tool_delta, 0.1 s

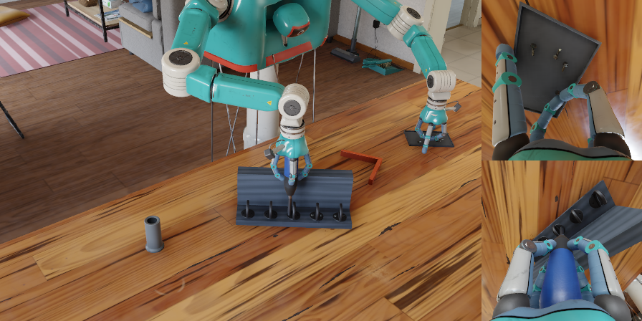R 129 794 1164, 1 100 -1, -3 1 100, 28, tips 0 -20 123, 20 0 122, 0 21 123, -22 0 122. L 628 926 1572, 0 100 0, 90 0 -43, 0, tips 0 5 110, 86 0 117, 0 -6 111, -84 0 118. Base. Camera 1702, 0 54 84, 100 0 0

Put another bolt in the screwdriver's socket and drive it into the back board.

R500500502500500500485t500532478i459503466m501458465r540503468 L500500497t500498498i499500501m500504497r504500502 B500500500
